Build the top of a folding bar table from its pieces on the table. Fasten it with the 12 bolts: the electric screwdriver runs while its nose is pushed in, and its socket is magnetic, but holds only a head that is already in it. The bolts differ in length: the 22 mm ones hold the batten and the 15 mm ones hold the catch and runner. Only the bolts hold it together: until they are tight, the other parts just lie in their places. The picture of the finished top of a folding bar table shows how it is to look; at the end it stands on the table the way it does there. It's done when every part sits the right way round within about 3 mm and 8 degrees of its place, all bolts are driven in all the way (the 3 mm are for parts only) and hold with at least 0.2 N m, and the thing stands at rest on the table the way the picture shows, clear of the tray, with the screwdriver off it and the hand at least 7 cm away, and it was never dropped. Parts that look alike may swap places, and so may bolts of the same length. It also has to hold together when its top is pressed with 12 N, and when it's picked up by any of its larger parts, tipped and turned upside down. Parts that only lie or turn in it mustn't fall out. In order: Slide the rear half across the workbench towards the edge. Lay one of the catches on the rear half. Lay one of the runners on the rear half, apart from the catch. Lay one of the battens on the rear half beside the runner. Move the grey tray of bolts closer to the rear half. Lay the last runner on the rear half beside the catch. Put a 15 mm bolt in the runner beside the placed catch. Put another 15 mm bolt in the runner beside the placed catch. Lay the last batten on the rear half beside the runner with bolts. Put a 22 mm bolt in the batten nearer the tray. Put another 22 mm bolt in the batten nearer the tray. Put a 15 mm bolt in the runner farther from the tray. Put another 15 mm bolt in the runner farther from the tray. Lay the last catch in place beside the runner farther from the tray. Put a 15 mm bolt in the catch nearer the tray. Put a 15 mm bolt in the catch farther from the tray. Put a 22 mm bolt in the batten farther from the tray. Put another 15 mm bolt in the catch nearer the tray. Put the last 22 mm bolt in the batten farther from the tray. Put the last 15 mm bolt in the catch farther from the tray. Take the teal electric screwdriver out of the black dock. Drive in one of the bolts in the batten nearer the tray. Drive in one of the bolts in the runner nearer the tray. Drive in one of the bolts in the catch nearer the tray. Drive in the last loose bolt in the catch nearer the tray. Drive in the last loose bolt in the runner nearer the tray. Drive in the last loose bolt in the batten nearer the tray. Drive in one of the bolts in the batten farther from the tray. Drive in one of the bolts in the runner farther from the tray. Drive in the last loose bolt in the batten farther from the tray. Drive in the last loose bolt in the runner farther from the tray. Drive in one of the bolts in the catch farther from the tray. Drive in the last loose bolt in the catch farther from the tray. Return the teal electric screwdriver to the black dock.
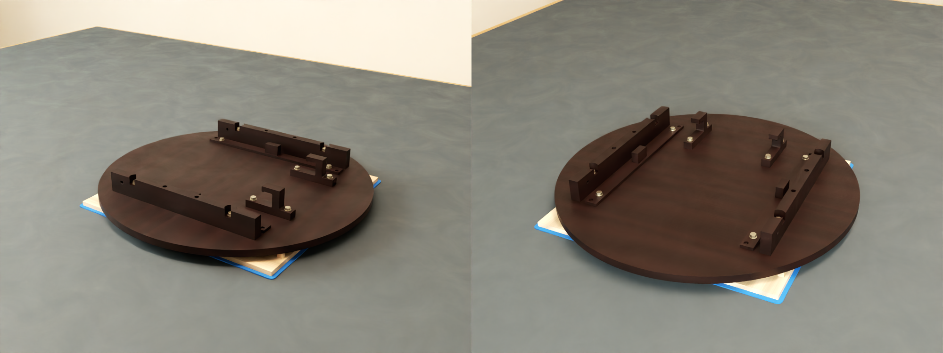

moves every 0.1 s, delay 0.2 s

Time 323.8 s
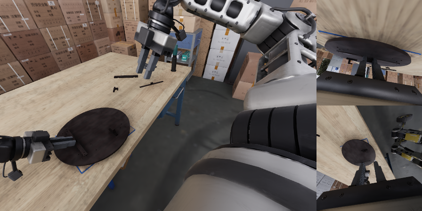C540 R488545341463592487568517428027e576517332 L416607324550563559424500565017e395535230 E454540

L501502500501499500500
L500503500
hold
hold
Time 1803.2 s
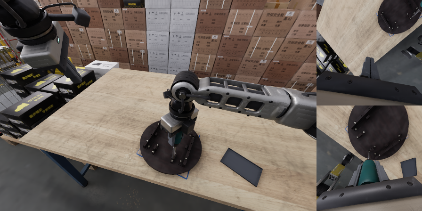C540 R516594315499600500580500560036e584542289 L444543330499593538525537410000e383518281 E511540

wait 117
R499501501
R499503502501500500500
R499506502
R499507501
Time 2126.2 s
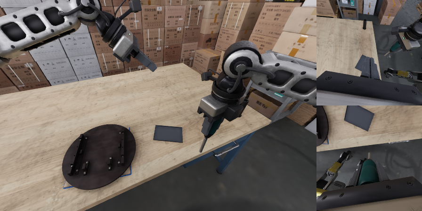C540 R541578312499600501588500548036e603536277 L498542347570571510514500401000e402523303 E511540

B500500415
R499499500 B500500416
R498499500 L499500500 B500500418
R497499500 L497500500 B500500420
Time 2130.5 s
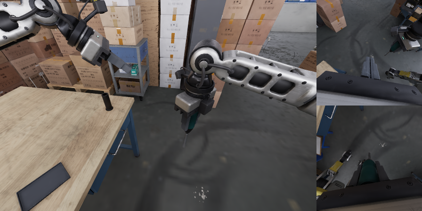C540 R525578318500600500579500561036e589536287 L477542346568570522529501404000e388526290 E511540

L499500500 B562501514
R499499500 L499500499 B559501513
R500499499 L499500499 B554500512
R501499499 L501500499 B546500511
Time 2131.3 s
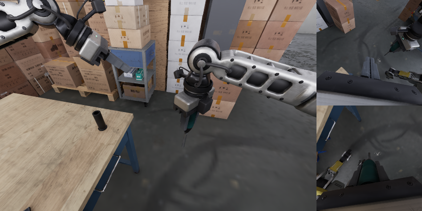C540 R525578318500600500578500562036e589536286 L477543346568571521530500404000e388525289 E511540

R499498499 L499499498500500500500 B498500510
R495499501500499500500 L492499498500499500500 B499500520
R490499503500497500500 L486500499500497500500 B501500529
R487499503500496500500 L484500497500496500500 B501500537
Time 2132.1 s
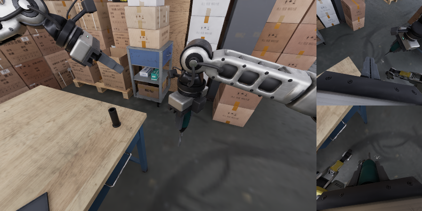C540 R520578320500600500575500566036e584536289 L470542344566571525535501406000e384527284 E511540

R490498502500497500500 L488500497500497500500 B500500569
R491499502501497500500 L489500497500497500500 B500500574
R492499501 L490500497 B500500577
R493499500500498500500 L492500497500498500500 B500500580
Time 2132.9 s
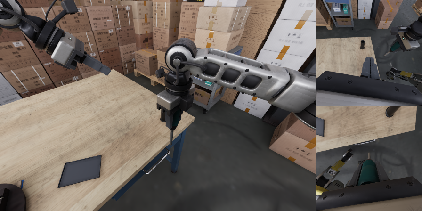C540 R513578321500600500571500571036e578535291 L462542342564570530541501409000e379528277 E511540

R501499500 L501500499 B500500579
R502499500 L503500500 B500500576
R504499499500501500500 L505500501500501500500 B500500572
R505499499 L507500502 B500500568
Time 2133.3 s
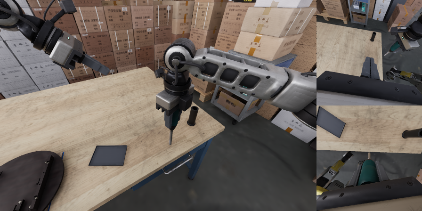C540 R513578321500600501570500571036e578535291 L462542342564570530541501409000e379528277 E511540

R507499499500502500500 L508500503500502500500 B500500563
R508499498500503500500 L509500503500502500500 B500500556
R509499498500503500500 L511500503500503500500 B500500549
R510499498500503500500 L513500503500503500500 B500500542
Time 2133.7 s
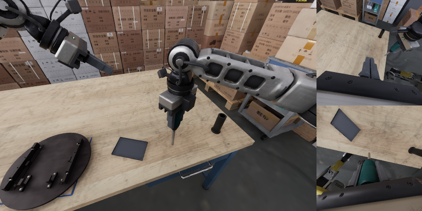C540 R516578320500600501573499569036e580536290 L465542343565570528539501408000e381527280 E511540

R511499498500503500500 L514500503500503500500 B500500534
R512499498500503500500 L515500503500503500500 B500500526
R513499497500503500500 L516500503500504500500 B500500518
R514499497500504500500 L516500503500504500500 B500500509
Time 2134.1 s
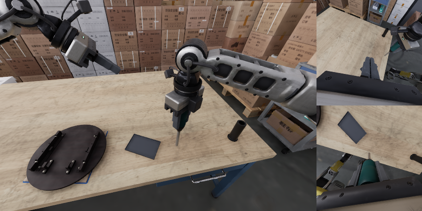C540 R520578319500600501576499566036e584536289 L471542344567570525534500406000e384527285 E511540

R513499496500504501500 L517500503500504500500
R512499497500503500500 L515499503500503500500e508495510
R508499498500502500500 L510500501500502500500
R503499499 L504499500
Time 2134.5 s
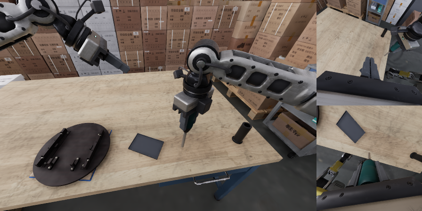C540 R526578318500600501579500561036e589536286 L478543346568570521529500404000e388526290 E511540

L501500500
hold
hold
L500500500
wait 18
R500498500
R501495500
R504491500e504488499
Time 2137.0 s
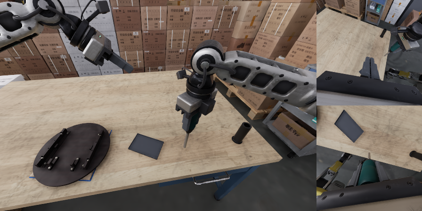C540 R527578318500600501579500561036e590536286 L479543346568570520528500404000e389525291 E511540

R509486502e508481496
R517481505
R526481509
R535484512
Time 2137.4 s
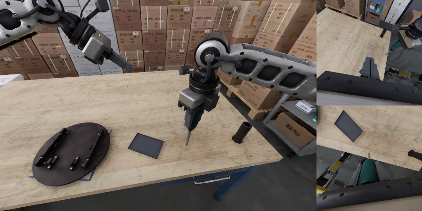C540 R529574318500600501579500561036e593530284 L479542346568570520528500404000e389525291 E511540

R543486516
R547490518e521489483
R548495517e520488483
R547496516
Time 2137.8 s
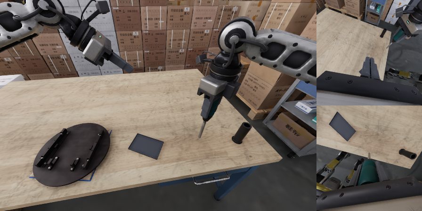C540 R546567324500600501579500561036e602527278 L479542346568570520528500404000e389526291 E511540

R546496516
R546497516
R545495517
R545496516
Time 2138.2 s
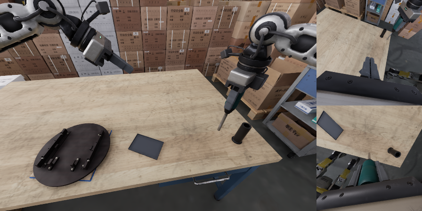C540 R566567331499600500579500561036e608526273 L479543346568570520528500404000e389526291 E511540

R544499514
R543501513
R539502513
R533504512
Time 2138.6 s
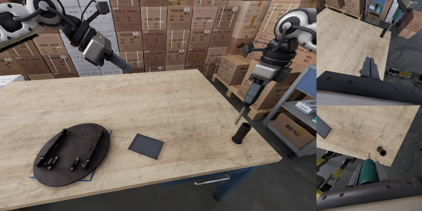C540 R586566337499600501579500561036e609526271 L479543346568570520528500404000e389526291 E511540

R525507510
R517508507
R509507503
R504504500
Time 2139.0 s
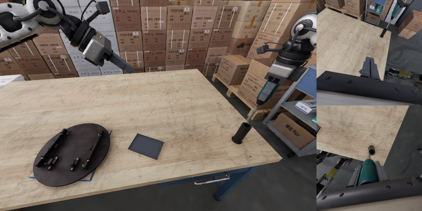C540 R599569342500600501579500561036e609527272 L479543346568570520528500404000e389526291 E511540

hold
R500500500
hold
R499499500
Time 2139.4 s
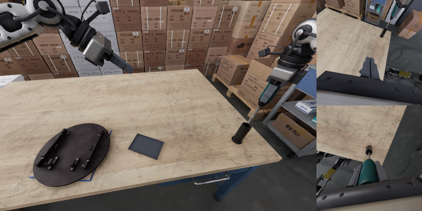C540 R601570342500600501579500561036e609528271 L479543346568570520528500404000e389526291 E511540

hold
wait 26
R500501500
R500504500500500501500
R500509499
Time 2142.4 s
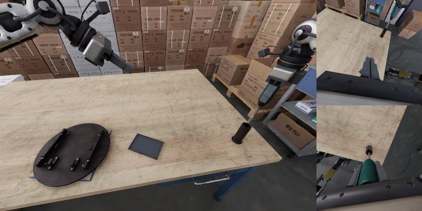C540 R601571343500600501579500561036e609528271 L479543346568570520528500404000e389526291 E511540

R500514499
R500520499
R500524499
R500526500
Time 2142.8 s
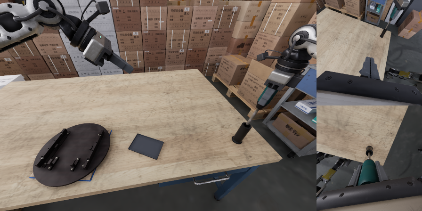C540 R601576342499600501579500561036e610531271 L479543346568570520528500404000e389526291 E511540

R500526501
R499527501
R499527501
R500524501
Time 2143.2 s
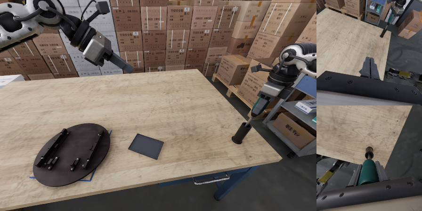C540 R601588342499600501579500561036e610536270 L479543346568570520528500404000e389526291 E511540

R500520501
R500514501
R500510500
R500507500
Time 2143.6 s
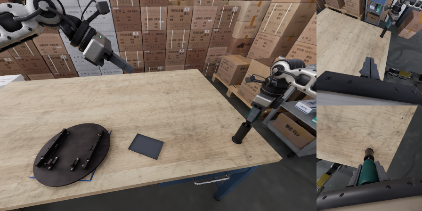C540 R601598343499600501579501561036e609540271 L479543346568570520528500404000e389526291 E511540

R500506499
R500504499
R500503500
hold
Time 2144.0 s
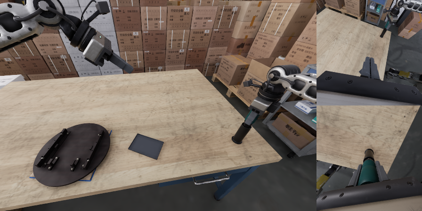C540 R601601343499600501579500561036e609541271 L479543346568570520528500404000e389526291 E511540

hold
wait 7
R500501501501500500516
hold
hold
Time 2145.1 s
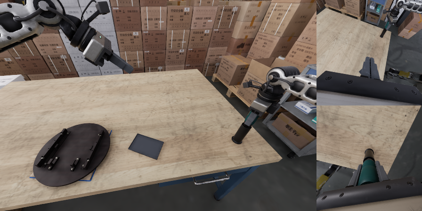C540 R601602343499600500579501561036e609541271 L479543346568570520528500404000e389526291 E511540

hold
hold
hold
hold
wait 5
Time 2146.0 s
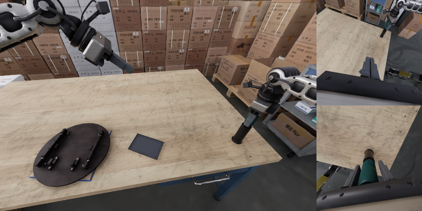C540 R601602343499600501579500561052e609542271 L479543346568570520528500404000e389526291 E511540

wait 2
R499498500 L500500500500500500530
R499495500
R500489500
R500482500
R500477500
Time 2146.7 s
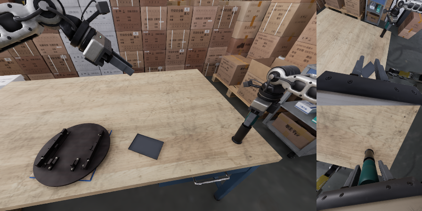C540 R601600343499600501579500561052e609541270 L479543346568570520528500404030e389526291 E511540

R499475499
R499475499
R500475500
R501479500
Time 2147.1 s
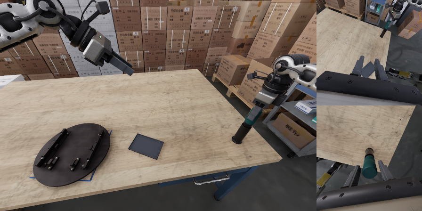C540 R601589343499600501579500561052e610536270 L479543346568570520528500404030e389526291 E511540

R501485500
R500492500
R500497500
hold
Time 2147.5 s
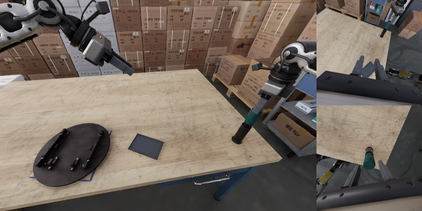C540 R601582343499600501579500561052e610533270 L479543346568570520528500404030e389526291 E511540

R500500500
hold
hold
hold
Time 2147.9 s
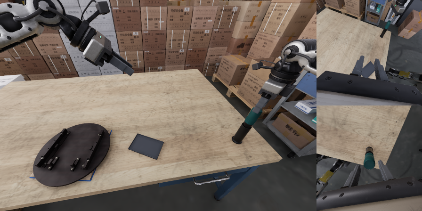C540 R601582343499600501579500561052e610533270 L479543346568570520528500404030e389526291 E511540

hold
hold
hold
hold
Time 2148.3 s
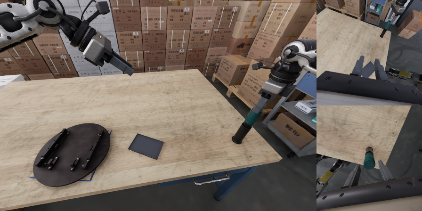C540 R601582343499600501579500561052e610533270 L479543346568570520528500404030e389526291 E511540

done
